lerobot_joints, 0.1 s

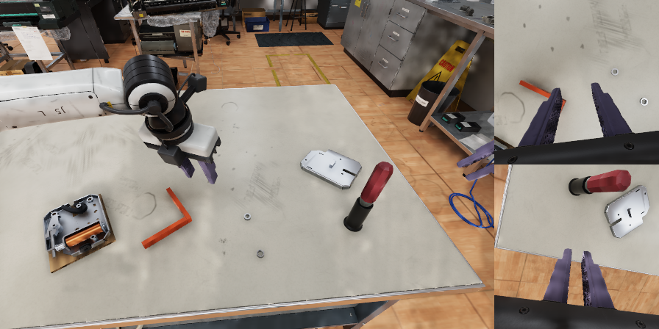R joints 98 79 -87 105 91 -81 -81, 484 -403 1011, 33 9 -94, 89 29 34, 16. L joints 93 37 -94 105 -102 77 53, 516 123 936, 29 -8 -95, -28 -96 -1, 46. Torso joints 361. Base. Camera 152 4 1332, 71 3 -70, 4 -100 0
{"right_j1.pos": 98.5, "right_j2.pos": 79.1, "right_j3.pos": -86.8, "right_j4.pos": 105.5, "right_j5.pos": 90.8, "right_j6.pos": -81.1, "right_j7.pos": -81.2, "right_grip.pos": 13, "left_j1.pos": 92.8, "left_j2.pos": 37.1, "left_j3.pos": -93.6, "left_j4.pos": 104.8, "left_j5.pos": -102.3, "left_j6.pos": 77.1, "left_j7.pos": 53.1, "left_grip.pos": 36, "t1.pos": 360.5, "forward.pos": 0.0, "left.pos": 0.0, "turn_left.pos": 0.0}

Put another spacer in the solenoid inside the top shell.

{"right_j1.pos": 99.6, "right_j2.pos": 77.6, "right_j3.pos": -84.9, "right_j4.pos": 103.8, "right_j5.pos": 90.7, "right_j6.pos": -80.6, "right_j7.pos": -81.3, "right_grip.pos": 13, "left_j1.pos": 90.3, "left_j2.pos": 28.6, "left_j3.pos": -94.7, "left_j4.pos": 96.5, "left_j5.pos": -100.1, "left_j6.pos": 78.1, "left_j7.pos": 48.7, "left_grip.pos": 36, "t1.pos": 360.4, "forward.pos": 0.0, "left.pos": 0.0, "turn_left.pos": 0.0}
